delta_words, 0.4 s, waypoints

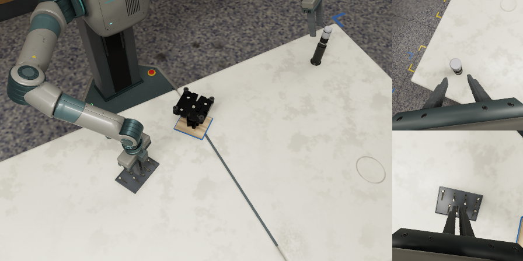R -191 1329 657, 0 100 0, 51 0 86, 10. L 514 1193 1245, 29 94 -18, -53 0 -85, 60. Base. Camera 2128, 1 85 53, 100 -1 0

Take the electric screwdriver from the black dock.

R up 1 tipaway 0 L right 6 down 6 near 5 B500500500
